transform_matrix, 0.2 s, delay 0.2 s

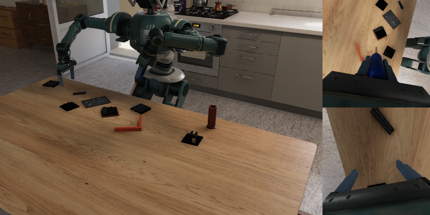R 329 -443 817, 0 0 -100, 97 24 0, 110. L 439 223 1034, -1 -46 -89, -99 -14 8, 35. Base. Camera 1538 1074 1551, -74 -50 -45, -55 83 0
right matrix: -0.244 0.970 0.004 0.329 0.970 0.244 -0.001 -0.443 -0.002 0.003 -1.000 0.817; gripper: 0.110
left matrix: 0.161 -0.987 -0.006 0.439 -0.875 -0.140 -0.464 0.223 0.457 0.080 -0.886 1.034; gripper: 0.035
base: 0.000 0.000 0.000

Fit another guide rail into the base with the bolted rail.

right matrix: -0.244 0.970 0.004 0.328 0.970 0.244 0.000 -0.443 -0.001 0.004 -1.000 0.817
left matrix: 0.161 -0.987 -0.006 0.439 -0.875 -0.140 -0.464 0.223 0.457 0.080 -0.886 1.035; gripper: 0.000
base: 0.004 -0.061 0.000
